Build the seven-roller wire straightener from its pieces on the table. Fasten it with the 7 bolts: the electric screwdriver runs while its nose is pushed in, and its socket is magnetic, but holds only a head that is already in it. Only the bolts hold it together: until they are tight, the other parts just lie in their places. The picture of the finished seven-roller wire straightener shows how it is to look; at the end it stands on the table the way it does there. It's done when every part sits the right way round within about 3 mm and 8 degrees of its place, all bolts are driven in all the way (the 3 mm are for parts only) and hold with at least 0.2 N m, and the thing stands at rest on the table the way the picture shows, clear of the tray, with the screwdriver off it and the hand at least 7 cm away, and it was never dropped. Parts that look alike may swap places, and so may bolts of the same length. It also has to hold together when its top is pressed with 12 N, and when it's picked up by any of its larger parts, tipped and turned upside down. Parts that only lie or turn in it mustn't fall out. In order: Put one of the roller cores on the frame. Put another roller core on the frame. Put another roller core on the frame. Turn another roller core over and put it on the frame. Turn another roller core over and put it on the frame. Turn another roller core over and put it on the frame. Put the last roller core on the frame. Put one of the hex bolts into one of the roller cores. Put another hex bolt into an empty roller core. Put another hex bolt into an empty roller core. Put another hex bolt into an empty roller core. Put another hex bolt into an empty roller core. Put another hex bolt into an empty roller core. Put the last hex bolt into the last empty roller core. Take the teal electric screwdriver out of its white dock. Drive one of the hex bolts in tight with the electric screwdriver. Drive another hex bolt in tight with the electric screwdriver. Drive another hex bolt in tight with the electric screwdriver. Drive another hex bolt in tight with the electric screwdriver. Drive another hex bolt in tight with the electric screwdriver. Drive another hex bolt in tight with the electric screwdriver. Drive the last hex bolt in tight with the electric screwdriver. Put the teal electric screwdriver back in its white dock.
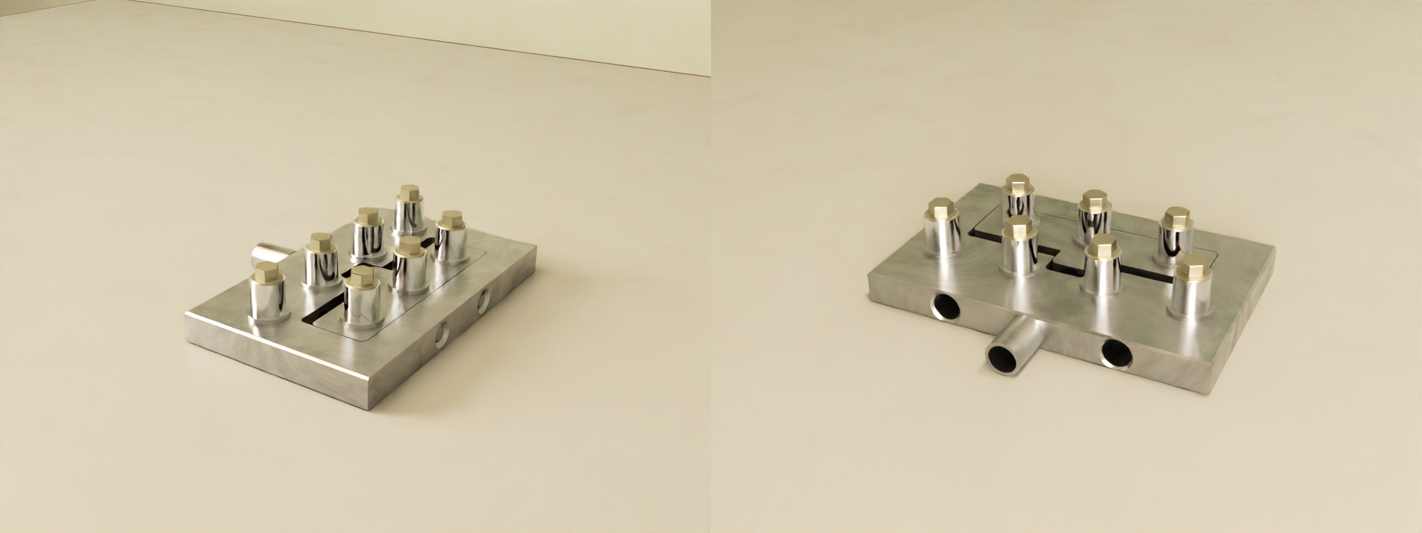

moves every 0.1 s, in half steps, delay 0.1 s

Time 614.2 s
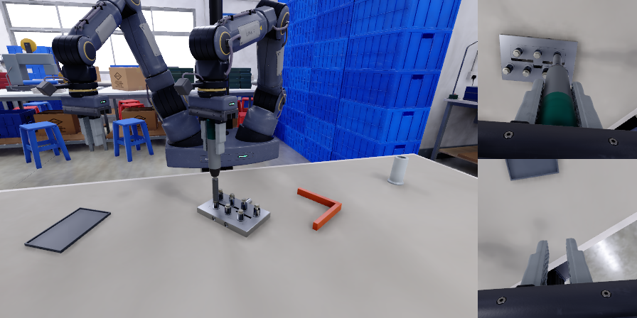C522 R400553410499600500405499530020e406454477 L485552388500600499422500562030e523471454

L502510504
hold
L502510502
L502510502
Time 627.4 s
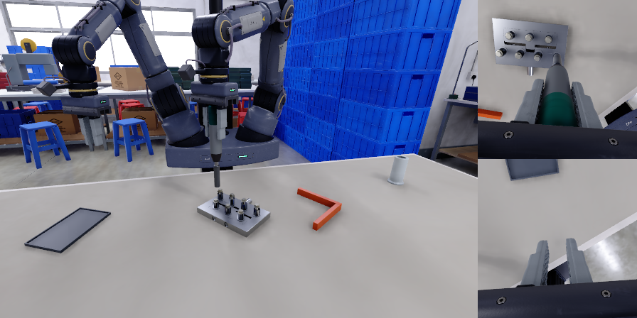C522 R400553410499600500405499530020e406454477 L486545398500600500422500562031e527465461

L507502511
L505502505
hold
hold
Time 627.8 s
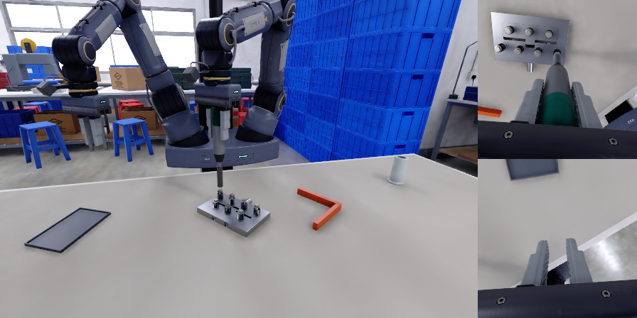C522 R400553410499600500405499530020e406454477 L487546399500600500422500562031e528464462

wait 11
L500498502
L500502502
L498506500
L500510500
L500508502
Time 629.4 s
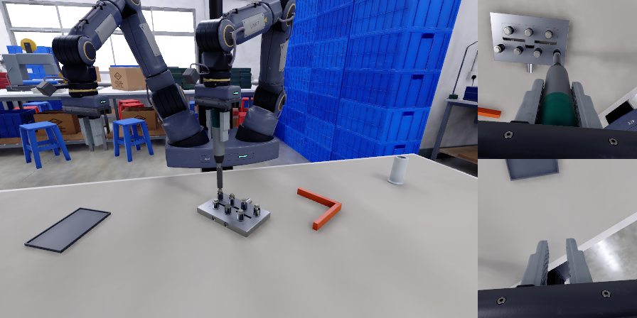C522 R400553410499600500405499530020e406454477 L487548399500600500422500562031e528464462

L502508504
L500510504
hold
hold
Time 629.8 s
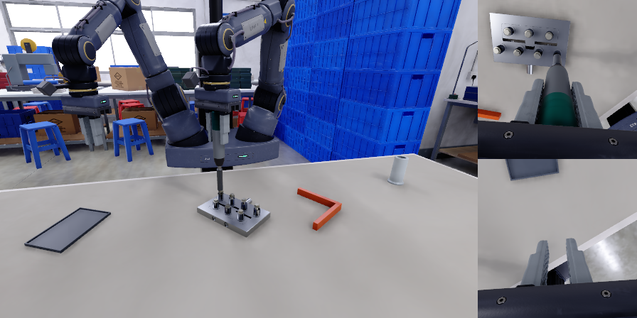C522 R400553410499600500405499530020e406454477 L487549399501600499422501562031e528465461

hold
L500506504
hold
hold
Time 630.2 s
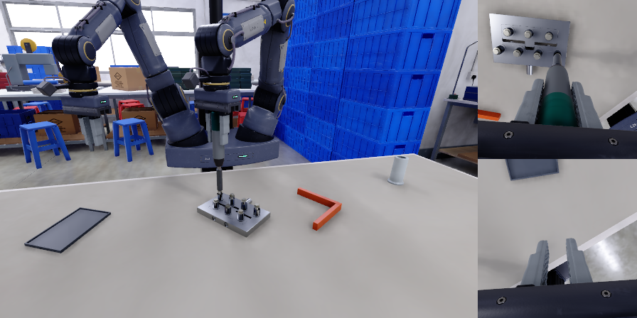C522 R400553410499600500405499530020e406454477 L486549399500600499422501562030e528465461

L502502504
L502504504
hold
hold
